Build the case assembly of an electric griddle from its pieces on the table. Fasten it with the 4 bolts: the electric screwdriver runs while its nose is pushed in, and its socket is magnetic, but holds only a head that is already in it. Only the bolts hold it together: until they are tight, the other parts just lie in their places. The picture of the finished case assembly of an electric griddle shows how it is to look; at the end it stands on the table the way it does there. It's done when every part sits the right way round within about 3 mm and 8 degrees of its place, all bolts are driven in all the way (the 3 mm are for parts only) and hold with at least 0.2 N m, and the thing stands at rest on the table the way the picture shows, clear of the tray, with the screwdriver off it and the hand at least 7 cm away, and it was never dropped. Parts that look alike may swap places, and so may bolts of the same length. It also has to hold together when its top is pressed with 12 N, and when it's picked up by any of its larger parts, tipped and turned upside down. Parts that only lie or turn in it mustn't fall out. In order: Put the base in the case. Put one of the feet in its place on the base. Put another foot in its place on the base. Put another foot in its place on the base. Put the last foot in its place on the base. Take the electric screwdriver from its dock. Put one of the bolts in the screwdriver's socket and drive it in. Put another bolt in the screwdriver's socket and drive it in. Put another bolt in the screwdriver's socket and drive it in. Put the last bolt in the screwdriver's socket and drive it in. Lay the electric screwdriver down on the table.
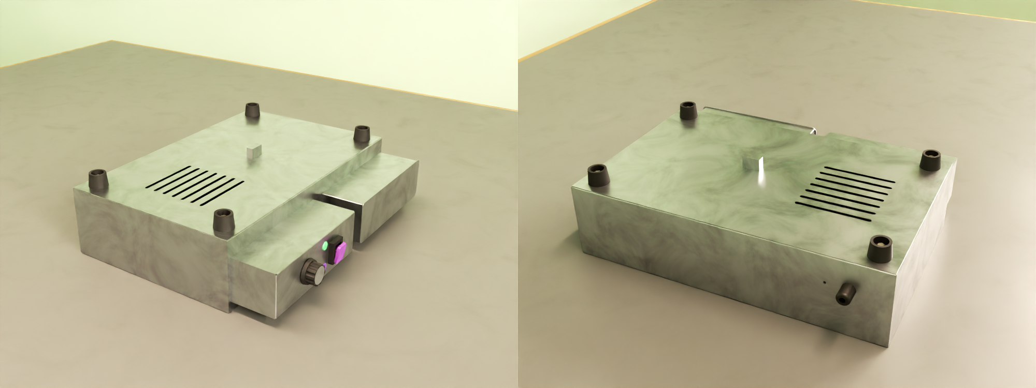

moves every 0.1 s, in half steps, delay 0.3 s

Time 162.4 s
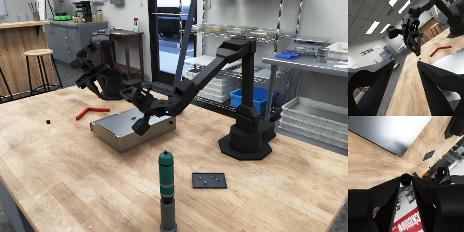C524 R429592502543567439588453510018 L454579472415496552537564567040

R465572542531488554500 L560546400447490477500
R466548534523492546500 L567544396449490477500
R472526524516494535500 L571544394451492475500
R483506513509496523500 L575540397453492475500
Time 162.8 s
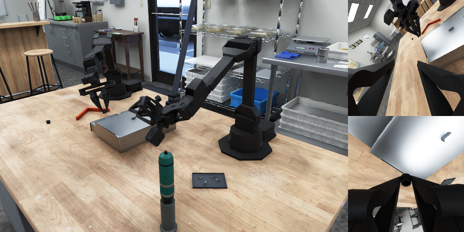C524 R426611510524588460597479512018 L464592458414522545546573551040

R494494504 L577536397453492475500
R500484496498500506500 L578532401455492475500
L582530405456494473500
L586526407458494473500
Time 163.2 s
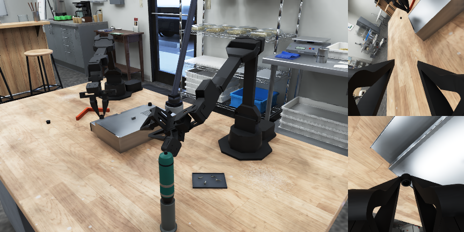C524 R421619515508595471599496514018 L475603443418545534556574537040

L588524411458494471500
L592520412460494471500
L596516412460494471500
L600512410462496472500
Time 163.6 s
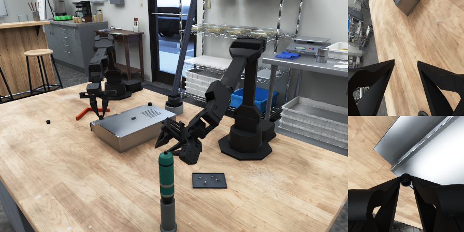C524 R421620515506596472599497513018 L489612429426564521568569525040

L604508410462496470500
L608504413464496470500
L614502415464496468500
L617504417468496468500
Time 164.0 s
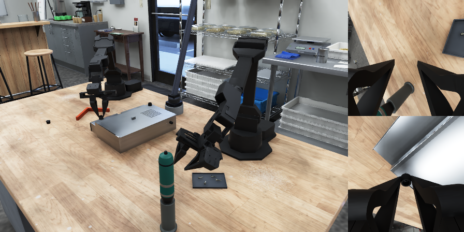C524 R421620515506596472599498513018 L504619418439579507579560516040

L621508418470498466500
L620508415474498466500
L614508411476498468500
L608508405478498469500
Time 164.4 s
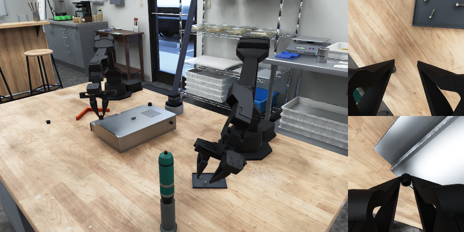C524 R421620515506596472599498513018 L522623406455589494589546510040

L603504398478500471500
L601506396478500471500
L599508398480500473500
L596508404482500473500
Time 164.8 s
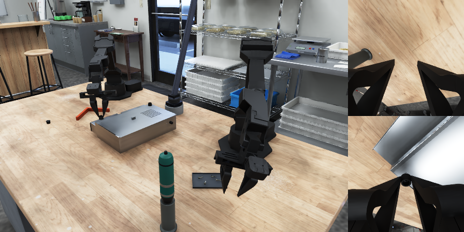C524 R421620515506596472599498513018 L540627395472595485595530507040

L590504410484500475500
L575500425485500479500
L558494440487502485500
L539490458489502489500
